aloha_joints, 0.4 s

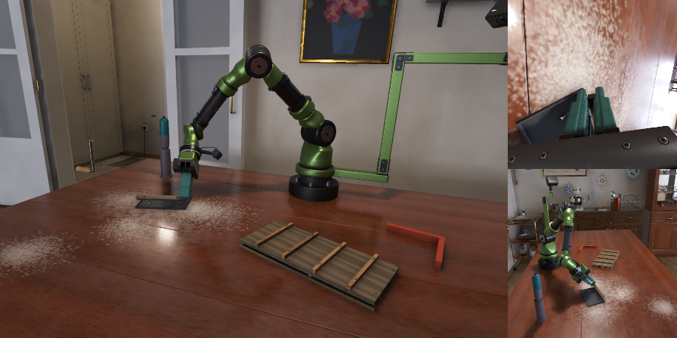R joints 41 44 -36 108 55 81 -75, 286 -336 42, 63 21 -74, 70 24 67, 11. Camera 1030 119 371, -91 -30 -27, -32 95 3
[0.709, 0.763, -0.628, 1.883, 0.955, 1.421, -1.305, 0.12]

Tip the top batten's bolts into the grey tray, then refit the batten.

[0.497, 0.603, -0.744, 2.008, 0.912, 1.261, -1.179, 0.09]
